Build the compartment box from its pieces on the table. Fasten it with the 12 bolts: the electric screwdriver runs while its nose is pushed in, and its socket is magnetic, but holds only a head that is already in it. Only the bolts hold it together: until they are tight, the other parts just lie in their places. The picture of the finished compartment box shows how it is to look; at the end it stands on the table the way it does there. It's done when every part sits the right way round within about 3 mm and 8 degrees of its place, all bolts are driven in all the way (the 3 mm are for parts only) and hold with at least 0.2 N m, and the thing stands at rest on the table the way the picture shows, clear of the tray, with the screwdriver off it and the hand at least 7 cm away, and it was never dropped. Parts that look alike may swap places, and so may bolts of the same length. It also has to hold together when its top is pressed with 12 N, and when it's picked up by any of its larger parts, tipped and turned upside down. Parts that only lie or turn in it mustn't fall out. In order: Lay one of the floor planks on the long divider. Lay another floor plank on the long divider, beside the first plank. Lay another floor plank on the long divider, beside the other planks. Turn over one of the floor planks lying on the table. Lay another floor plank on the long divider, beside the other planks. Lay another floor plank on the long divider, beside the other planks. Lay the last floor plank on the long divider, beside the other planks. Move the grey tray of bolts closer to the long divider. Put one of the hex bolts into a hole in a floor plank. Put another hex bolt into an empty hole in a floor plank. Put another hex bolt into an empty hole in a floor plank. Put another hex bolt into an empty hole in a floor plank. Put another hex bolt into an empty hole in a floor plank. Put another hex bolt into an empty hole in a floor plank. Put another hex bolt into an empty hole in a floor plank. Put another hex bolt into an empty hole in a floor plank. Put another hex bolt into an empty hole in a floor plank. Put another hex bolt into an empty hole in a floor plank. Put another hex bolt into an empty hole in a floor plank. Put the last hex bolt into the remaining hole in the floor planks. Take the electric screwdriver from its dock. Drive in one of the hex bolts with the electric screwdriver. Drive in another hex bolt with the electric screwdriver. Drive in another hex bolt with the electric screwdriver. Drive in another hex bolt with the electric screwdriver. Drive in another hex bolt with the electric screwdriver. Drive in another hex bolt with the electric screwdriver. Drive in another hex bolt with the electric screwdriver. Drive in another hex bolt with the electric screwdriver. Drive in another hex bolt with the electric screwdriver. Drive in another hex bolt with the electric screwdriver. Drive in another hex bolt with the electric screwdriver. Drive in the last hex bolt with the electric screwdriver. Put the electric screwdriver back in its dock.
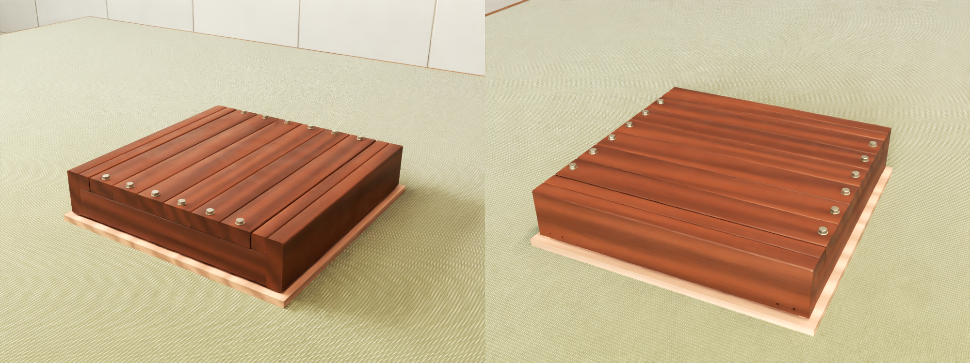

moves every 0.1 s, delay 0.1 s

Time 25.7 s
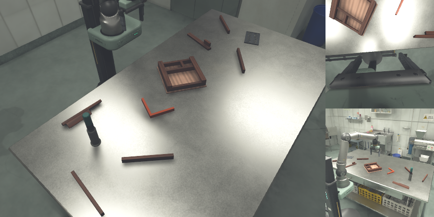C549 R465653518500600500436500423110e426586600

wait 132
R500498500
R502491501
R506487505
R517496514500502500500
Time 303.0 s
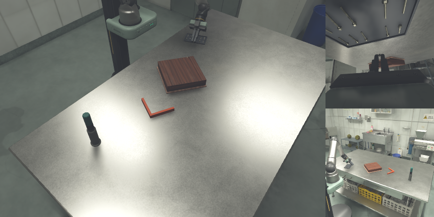C549 R550724590475574438589492454006e509611641

R482491458523503485500
R482491459523503486500
R483490459523504486500
R483489459522504487500
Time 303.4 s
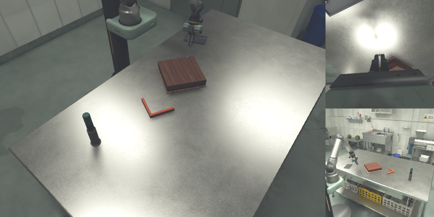C549 R543721574488593465585491448006e495603626

R483488460522503487500
R483489460523503487500
R483489459524504487500
R483489461524504488500
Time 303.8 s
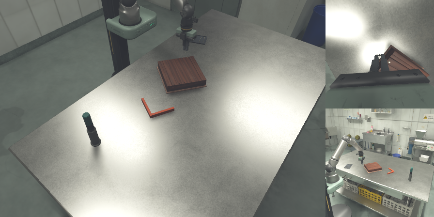C549 R535715554509600503579494439006e472605601

R485492467520503490500
R491504480513501494500
R497512492506500497500
hold
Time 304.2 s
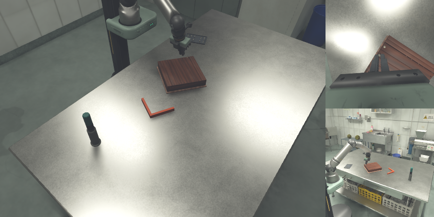C549 R530715544519595523577499437006e465613588

hold
R500500500
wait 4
R500501500
R500503500
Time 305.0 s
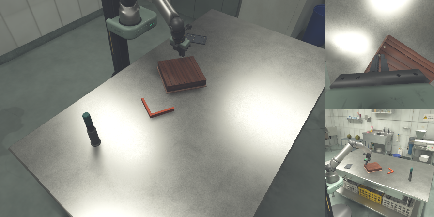C549 R530715544520595522577499437006e465613587

R501504501
R501504501
R500504500
R500504500
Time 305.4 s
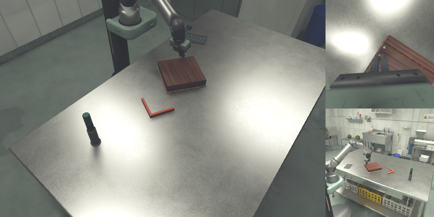C549 R530717544520595522577499436006e465614587

R500503500
hold
hold
hold
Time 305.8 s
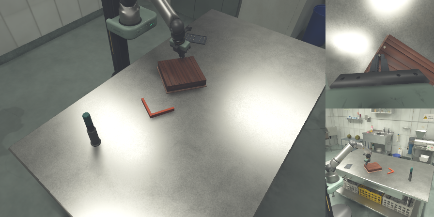C549 R530718544519595522577499437006e465614586

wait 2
R500502500
R500506500
R500507500
R500505500
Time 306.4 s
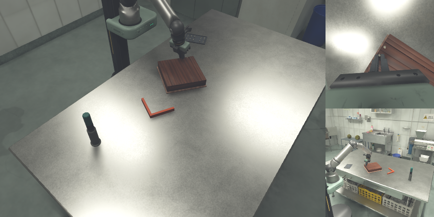C549 R530720544519595523577499436006e466615586

hold
R500501500
R500500500500500500505
hold
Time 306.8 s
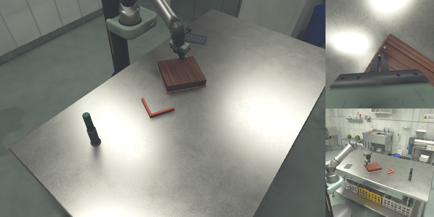C549 R530721544520595523577499437008e466615585

R500500500
hold
hold
hold
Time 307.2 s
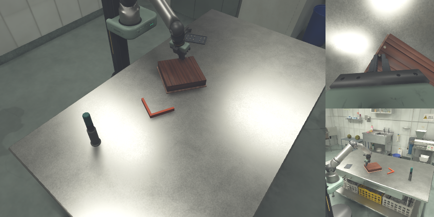C549 R530721544520595523577499437011e466615585

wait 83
R500499500
R501493503499500501500
R504487507497500501500
R510489519493499503500
R516496531488497506500
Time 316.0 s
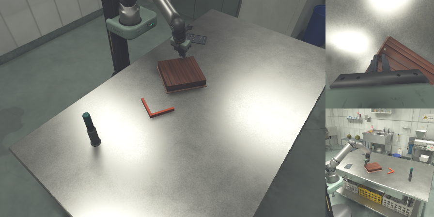C549 R532717548517597517578498437011e467611591

R520500539485497508500
R520501540484497508500
R520501540484497508500
R520501540484497508500
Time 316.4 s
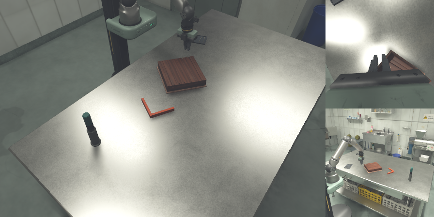C549 R540717563507600498581493441011e476604604

R520500540484496509500
R520500540484496509500
R520501540484497509500
R520502540484497509500
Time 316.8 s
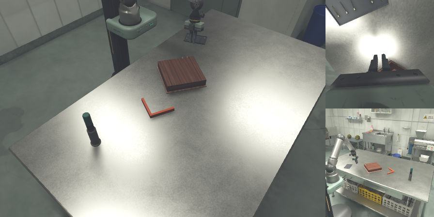C549 R549717581495596474585490448011e488601622

R520503540485497510500
R520505541485497510500
R520508541484498510500
R520509540484498510500
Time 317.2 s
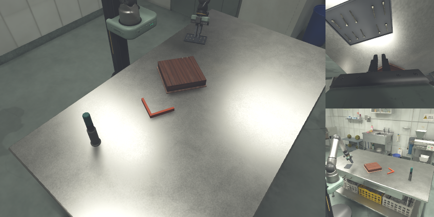C549 R558719599483586451589492454011e502605637

R520511540485497510500
R519511540486497510500
R519511539486498510500
R518510536486498510500
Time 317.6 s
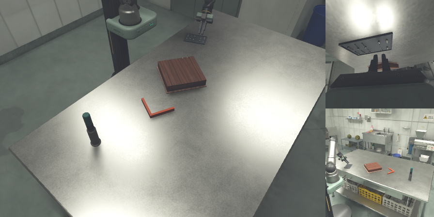C549 R568724619472567431591496460011e520622656

R514508529489499508500
R510506521493499506500
R505503511496499503500
hold
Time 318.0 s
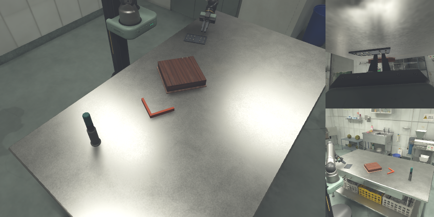C549 R573727628468555423592500462011e526633664

R500500500
hold
hold
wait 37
R499500498499500501500
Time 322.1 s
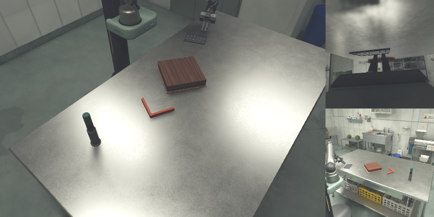C549 R573727628468555423592499462011e526633664

R495501488494500503500
R492503479489499505500
R492506480489499504500
R494508487492500503500
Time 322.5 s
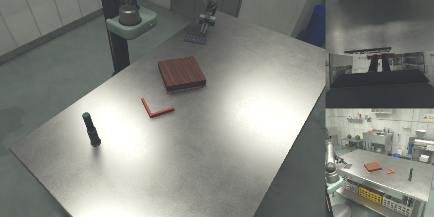C549 R570728622466545417593500462011e527635665

R496508491
R498508495
R499505497
hold
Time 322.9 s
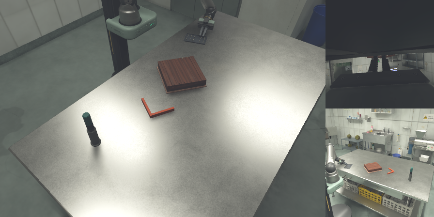C549 R569731619465540415592500462011e529640666

hold
hold
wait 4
R500501501500500500496
hold
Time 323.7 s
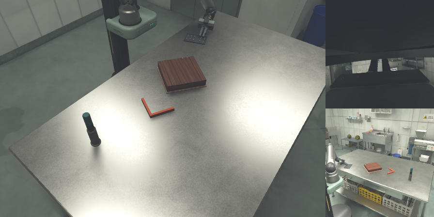C549 R569731619465539415593500462006e530640666

hold
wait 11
R499499498
R497492495502500498500
R492486488505500495500
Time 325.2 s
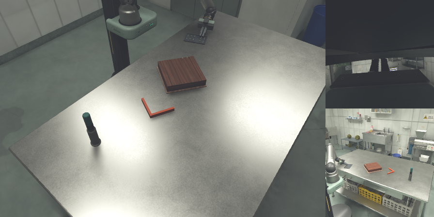C549 R568731618465540415593499462007e529640666

R486488476510501490500
R480492466514502486500
R477493462515503485500
R477493462516503485500
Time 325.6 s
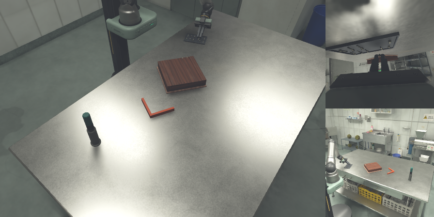C549 R560725605473561425590489459007e518620653

R477494461516503485500
R477493462516504486500
R477493462517504486500
R478492462517504486500
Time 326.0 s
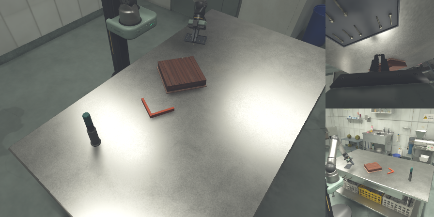C549 R551723590484580442585482451007e507609642

R479491462517505486500
R480492463517505487500
R478492462517505488500
R478492462518505488500
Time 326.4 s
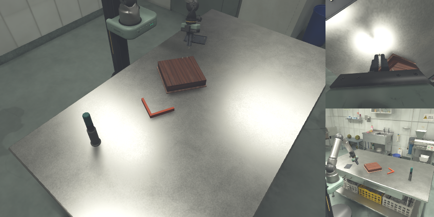C549 R540719571500595468576479439007e486599623

R479492463518505488500
R479491463517505489500
R478491463518505489500
R478491463519506489500
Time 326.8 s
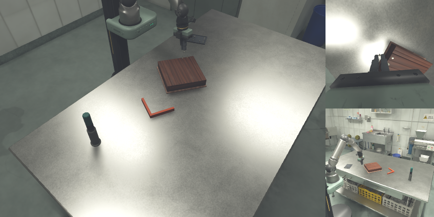C549 R532715557513599490569484429007e473599609

R479492465518505490500
R483496471515504492500
R489505482509503496500
R496511493504501498500
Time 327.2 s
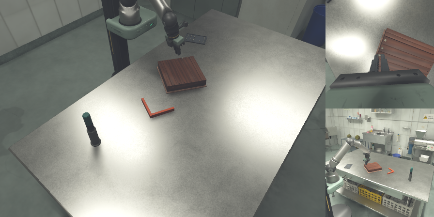C549 R524713543526596512561493421007e459606593

R500508499
hold
hold
hold
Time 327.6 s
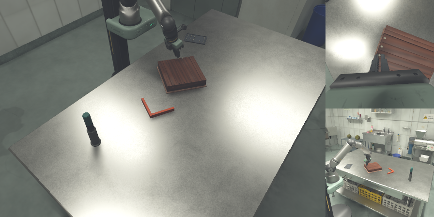C549 R524715542527595514561494421007e457609590

R499500500
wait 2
R500501500
R501503501
R501505502
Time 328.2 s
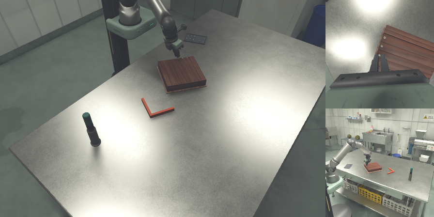C549 R523716542527595514561494421007e457609590

R500505501
R499504500
R499504500
hold
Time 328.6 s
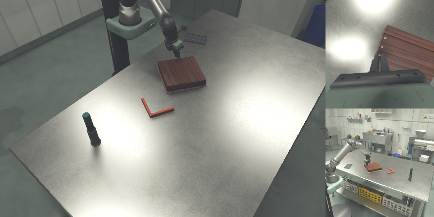C549 R524717543528595514561494421007e457609589

hold
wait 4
R500500500
R500498500
R500497500
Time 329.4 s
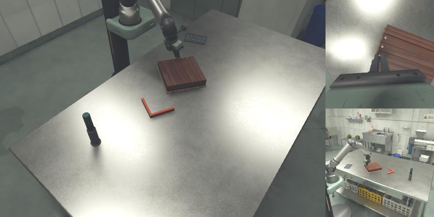C549 R524717543527595514561494421007e457609589

R501498499
R501501499
R500504500
R499504501
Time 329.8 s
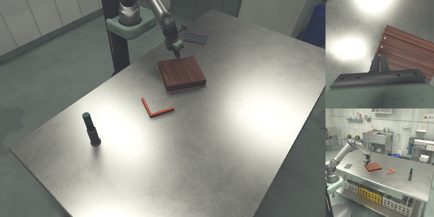C549 R524717542527595514561494421007e458609589

hold
R500502500
hold
hold
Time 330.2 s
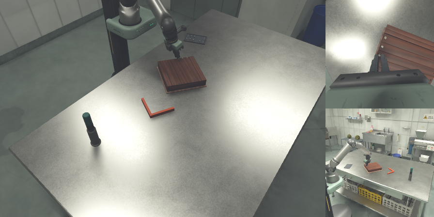C549 R524717543527595514561494421007e458609589

hold
hold
R500501500
R500499500
R499497500
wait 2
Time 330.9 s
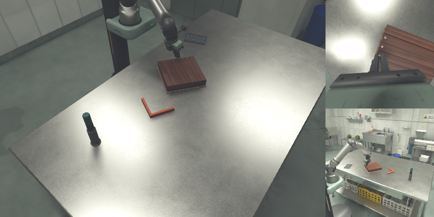C549 R524717543527595514561494421007e457609589

R500502500
R500503500
R500503500
R500502500
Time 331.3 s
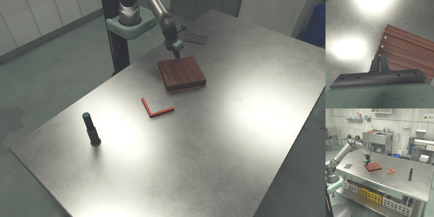C549 R523717543527595514561494421007e458609589

hold
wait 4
R500499500
R500497499
R501497500
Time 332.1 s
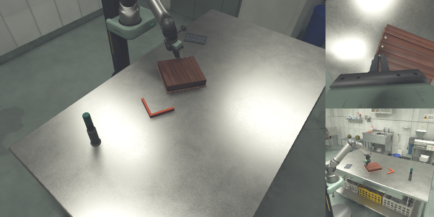C549 R523717542527595514561494421007e457609589

hold
R501501501
R501503500
R500504500
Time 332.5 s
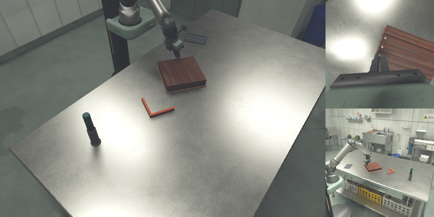C549 R524717543527595514561494421007e458609589

hold
R500502500
R500502500
hold
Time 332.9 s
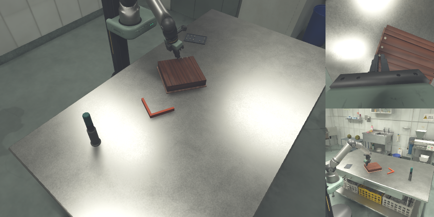C549 R524717543527595514561494421007e458610589

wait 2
R500501500
R500499500
R500496500
R499497499
hold
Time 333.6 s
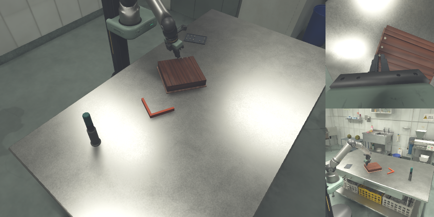C549 R524716543527595514561494421007e458609590

R499502499
R499503500
R500503500
R500502500
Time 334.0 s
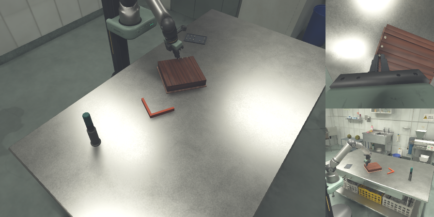C549 R523717542527595514561494421007e457609589

hold
hold
hold
hold
hold
R500502500
hold
R500503500
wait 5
R501501501
R502494504498499502500
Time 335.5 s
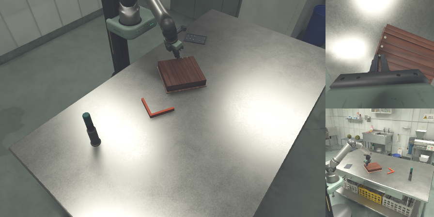C549 R523717542528595514561494421007e457610589

R506489510495498503500
R514495523488497506500
R521506534482495510500
R524509540480494512500
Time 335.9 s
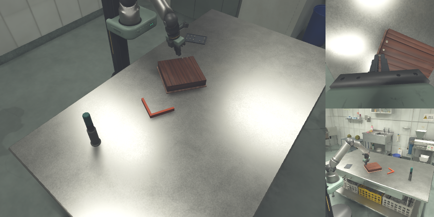C549 R526715547522597506564490423007e462605596

R523509540480494512500e540488542
R523508539481494512500
R523508538482495511500
R523508539482495512500e540504541
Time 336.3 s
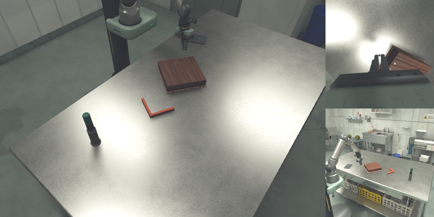C549 R538720567504597475574481436007e484599619

R523507541481494514500
R524506541481495515500
R524506543481495515500
R524507542481495516500
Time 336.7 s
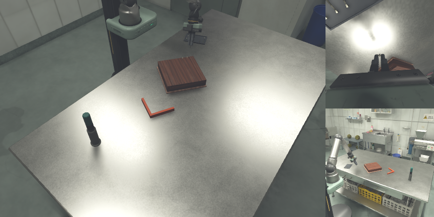C549 R548723585488585449583480448007e502606636

R524506542482496516500
R525506543482496516500
R525506543483496516500
R524506541484497516500
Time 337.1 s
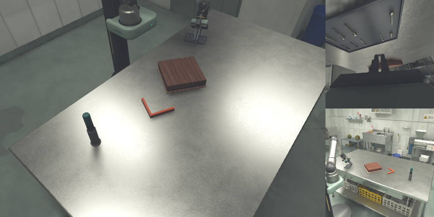C549 R558725601476566429590487457007e515616648

R522505537485498515500
R516506528489499512500
R509507517493500507500
R504508507497500503500
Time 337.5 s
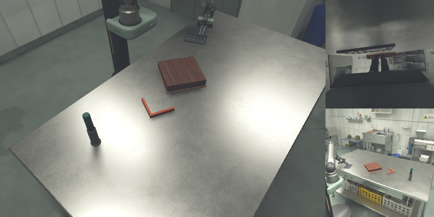C549 R567727617466543416593498462007e527634662

R502510502499499501500
R501507499
hold
hold
